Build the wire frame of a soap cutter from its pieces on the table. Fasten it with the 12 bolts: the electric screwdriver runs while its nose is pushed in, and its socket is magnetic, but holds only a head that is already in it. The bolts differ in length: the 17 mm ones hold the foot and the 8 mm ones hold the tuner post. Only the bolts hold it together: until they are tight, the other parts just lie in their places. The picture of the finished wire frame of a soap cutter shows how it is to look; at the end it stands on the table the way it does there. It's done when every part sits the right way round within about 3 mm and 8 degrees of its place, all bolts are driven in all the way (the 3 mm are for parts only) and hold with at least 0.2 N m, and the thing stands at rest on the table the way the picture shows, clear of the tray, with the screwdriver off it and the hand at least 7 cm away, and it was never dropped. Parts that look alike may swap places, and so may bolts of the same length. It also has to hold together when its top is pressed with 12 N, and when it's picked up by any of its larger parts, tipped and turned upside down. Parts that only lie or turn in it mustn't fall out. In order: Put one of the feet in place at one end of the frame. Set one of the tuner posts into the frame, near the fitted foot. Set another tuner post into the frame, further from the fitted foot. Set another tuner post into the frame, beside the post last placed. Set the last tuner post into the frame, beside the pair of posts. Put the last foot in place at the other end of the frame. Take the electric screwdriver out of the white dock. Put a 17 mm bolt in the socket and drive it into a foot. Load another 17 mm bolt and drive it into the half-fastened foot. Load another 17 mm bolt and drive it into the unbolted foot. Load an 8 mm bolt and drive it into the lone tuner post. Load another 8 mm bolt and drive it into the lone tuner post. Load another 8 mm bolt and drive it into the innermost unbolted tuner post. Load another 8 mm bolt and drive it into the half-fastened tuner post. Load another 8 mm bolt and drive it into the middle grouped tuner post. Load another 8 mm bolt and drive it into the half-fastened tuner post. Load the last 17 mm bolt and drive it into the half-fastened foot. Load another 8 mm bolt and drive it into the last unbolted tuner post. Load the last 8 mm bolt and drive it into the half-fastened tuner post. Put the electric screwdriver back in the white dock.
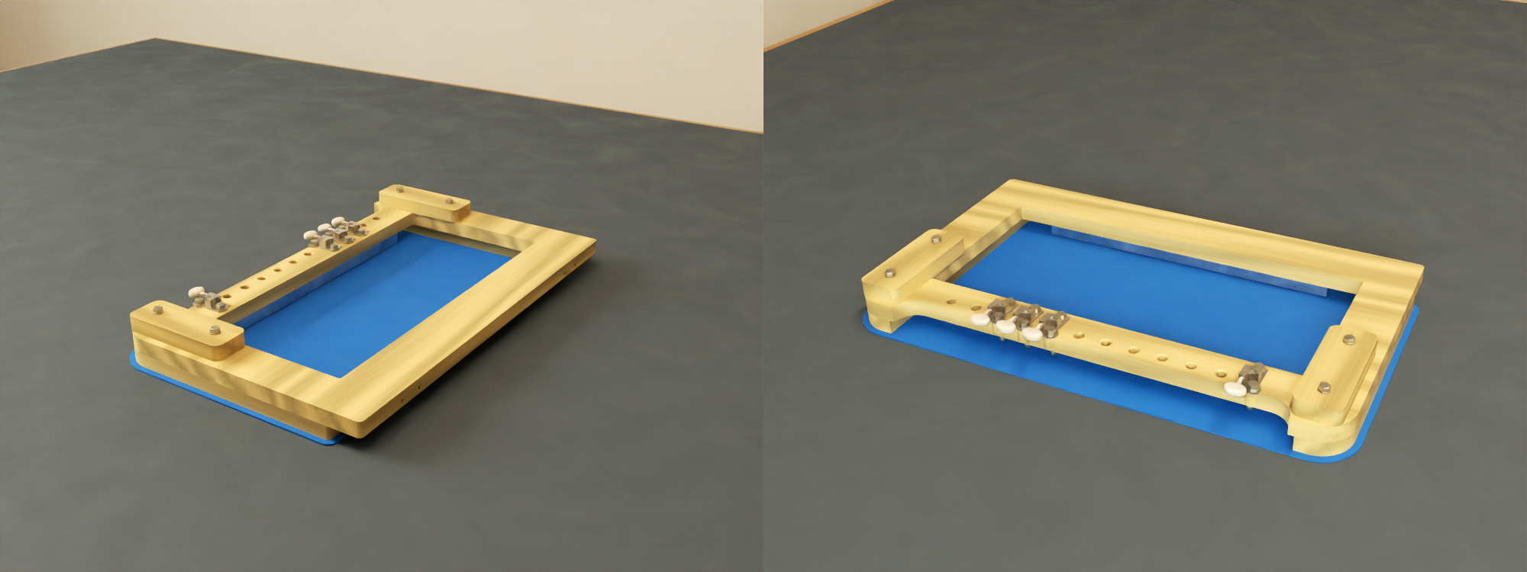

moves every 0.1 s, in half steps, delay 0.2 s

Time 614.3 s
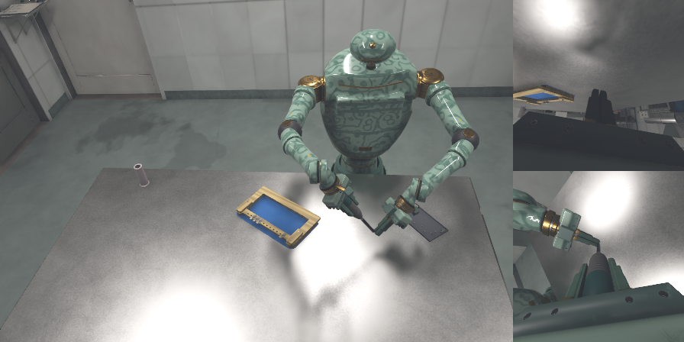C541 R555767492554584498447532421036e505730563 L576800492434571475522487403002e666749553

R500498502520532499500
R500498502520532501500
R500498500520532501500
R502500500520532499500
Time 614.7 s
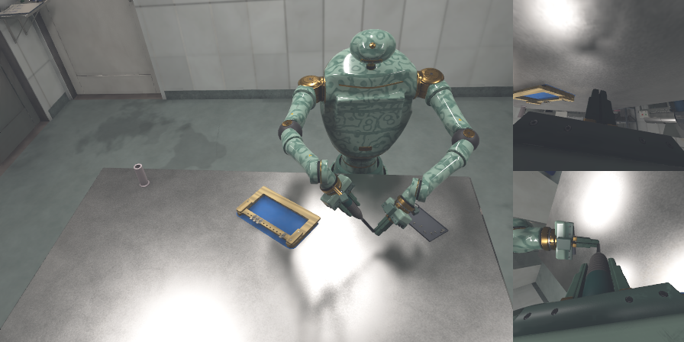C541 R555767492554584498430543443036e505730563 L576800492434571475522487403002e666749553

R502498500520534501500
R502498502518534501500
R502498502518532501500
R502498502520532499500
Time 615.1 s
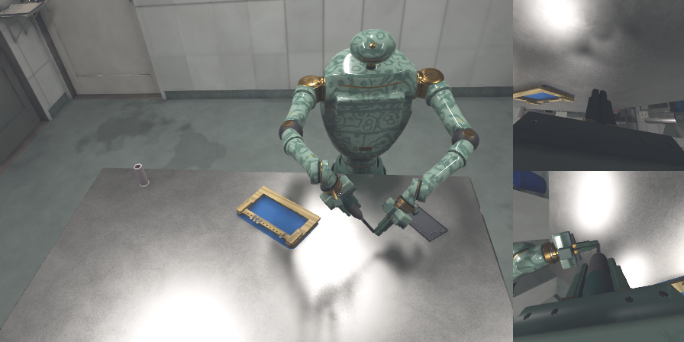C541 R555767492553585498419550469036e506730562 L576800492434571475522487403002e666749553

R502498502520532499500
R501500504520532501500
R500500502520532501500
R500500500520532499500
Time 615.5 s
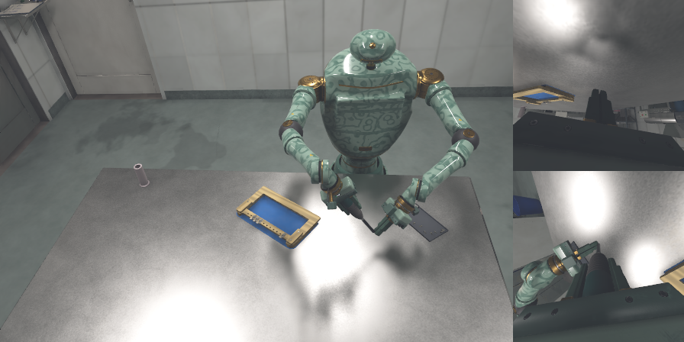C541 R555767492553585498415553497036e506730562 L576800492434571475522487403002e666749553

R500500500520532501500
R502498500520532501500
R502498502520532501500
R502498502520532501500
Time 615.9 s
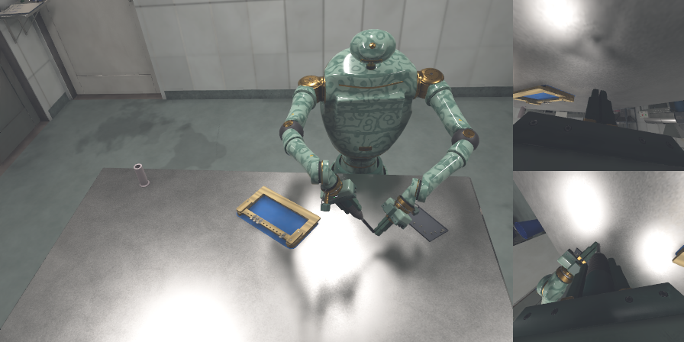C541 R555767492552585498418551526036e506731562 L576800492434571475522487403002e666749553

R500498502518532501500
R500500502512522500500
hold
hold
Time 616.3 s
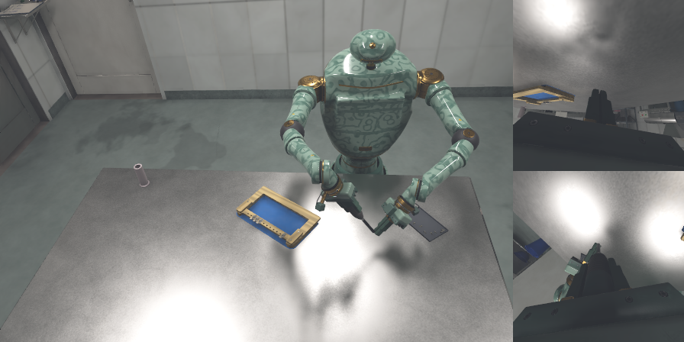C541 R555767492552586499428545553036e507730562 L576800492434571475522487403002e666749553

R502498502500500502500
hold
hold
Re496484501
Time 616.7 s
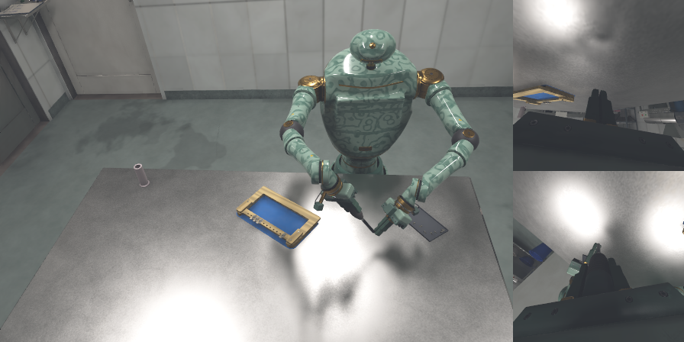C541 R555767492552585499430544556036e507731562 L576800492434571475522487403002e666749553

hold
L500496502
hold
hold
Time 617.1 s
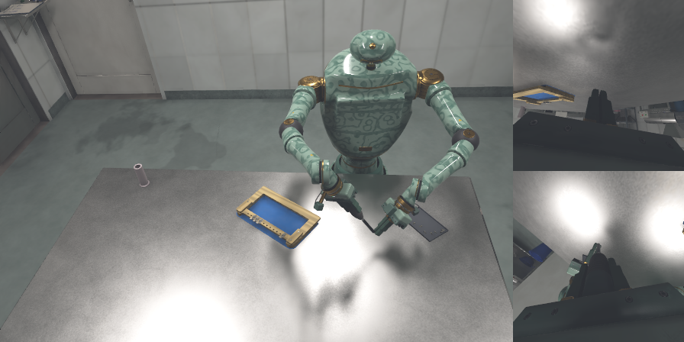C541 R555767492552585499430544556036e506729562 L576800492434571475522487403002e666750553

hold
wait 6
L500496502500502500515
L500498502500502500513
hold
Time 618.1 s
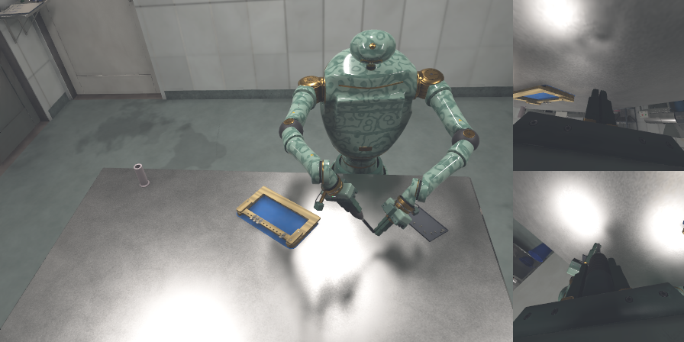C541 R555767492552585498430544556036e506729562 L576800492434571475522487403002e666750553

R500494502 L502500502
R498492502 L504496503
R495488503 L506494503
R493486503 L508494503500498500496
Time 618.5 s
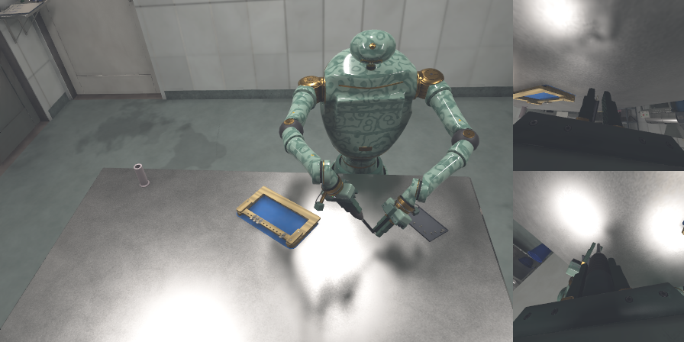C541 R555767492551586499429543556036e506729562 L576800492434571476521487403015e666750553

R485484504 L513494506506494501500
R475482504499500504500 L519494509512488500500
R458484509501500508500 L523496510520480499500
R439488514500500514500 L524498512529470499500
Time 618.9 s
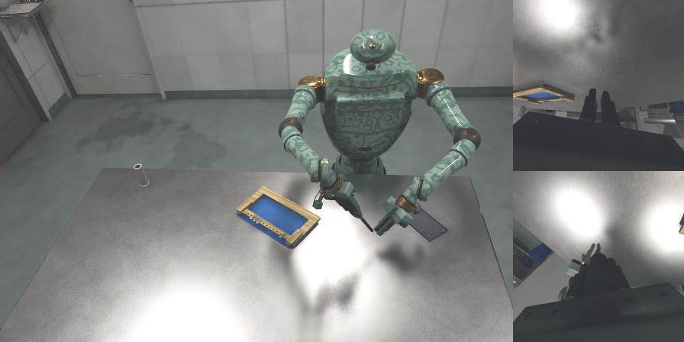C541 R553765492551586499429543556036e505727563 L578799492434571476523488403011e668749553

R420494519499500520500 L528504513535464498500
R403502524500500524500 L530506513539458499500
R392506526502500527500 L530506515541454497500
R388506528501500529500 L530508515541452497500
